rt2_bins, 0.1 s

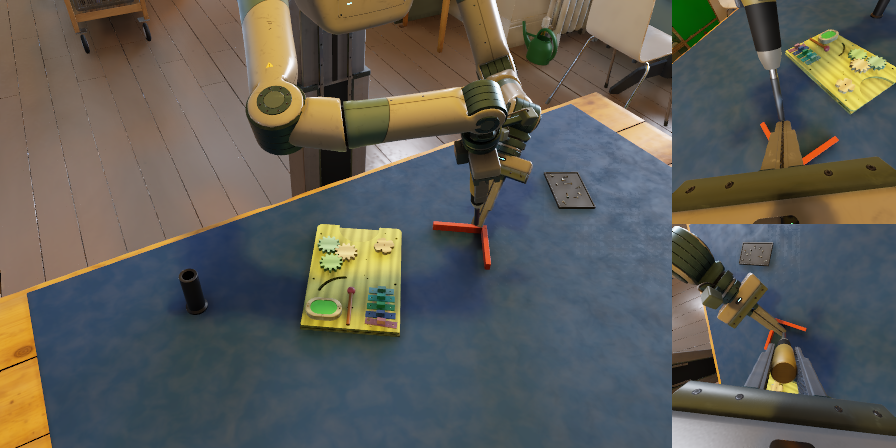R 582 -10 1004, -17 32 -93, 87 -39 -29, 35. L 544 55 849, 33 -58 -75, -87 -50 0, 2. Base. Camera 1206 -673 1736, -64 34 -69, 47 88 0

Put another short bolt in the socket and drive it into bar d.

0 128 128 128 128 128 128 254 128 128 128 128 128 128 255 128 128 128
